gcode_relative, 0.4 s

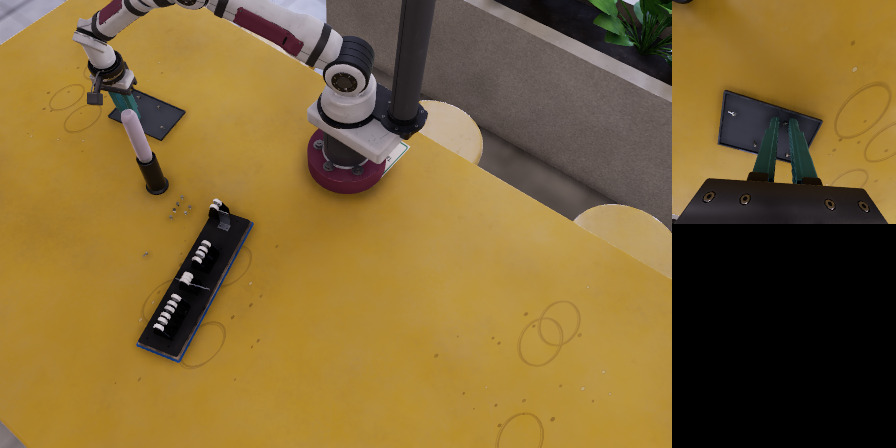R 209 -454 781, -6 -1 -100, 40 -92 -1, 14. Camera 673 495 1875, -41 -32 -85, -62 79 0

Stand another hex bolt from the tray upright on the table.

G91 G1 X0.5 Y0.3 Z-2.5 A0.0 B0.2 C0.0 S6.9
